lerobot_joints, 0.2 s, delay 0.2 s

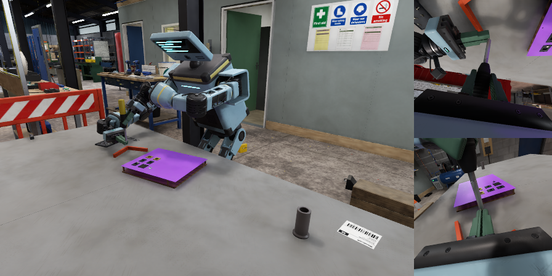R joints 82 13 -40 49 -66 78 -88, 615 -29 72, -12 96 -24, 99 12 0, 2. L joints 111 14 -79 98 40 -85 70, 613 -17 186, 69 -11 -72, 17 99 1, 30. Torso joints 365. Base. Camera 1184 1174 523, -66 -68 -32, -71 70 0
{"right_j1.pos": 81.7, "right_j2.pos": 13.5, "right_j3.pos": -40.4, "right_j4.pos": 48.9, "right_j5.pos": -65.7, "right_j6.pos": 78.1, "right_j7.pos": -87.9, "right_grip.pos": 2, "left_j1.pos": 110.5, "left_j2.pos": 13.9, "left_j3.pos": -79.0, "left_j4.pos": 97.6, "left_j5.pos": 39.8, "left_j6.pos": -85.1, "left_j7.pos": 70.1, "left_grip.pos": 27, "t1.pos": 365.3, "forward.pos": 0.0, "left.pos": 0.0, "turn_left.pos": 0.0}

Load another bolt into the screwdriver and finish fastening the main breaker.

{"right_j1.pos": 81.6, "right_j2.pos": 13.5, "right_j3.pos": -40.4, "right_j4.pos": 49.0, "right_j5.pos": -65.7, "right_j6.pos": 78.1, "right_j7.pos": -87.9, "right_grip.pos": 0, "left_j1.pos": 110.3, "left_j2.pos": 14.8, "left_j3.pos": -78.8, "left_j4.pos": 98.3, "left_j5.pos": 40.3, "left_j6.pos": -83.8, "left_j7.pos": 68.5, "left_grip.pos": 0, "t1.pos": 365.3, "forward.pos": -0.1, "left.pos": 0.2, "turn_left.pos": 0.0}
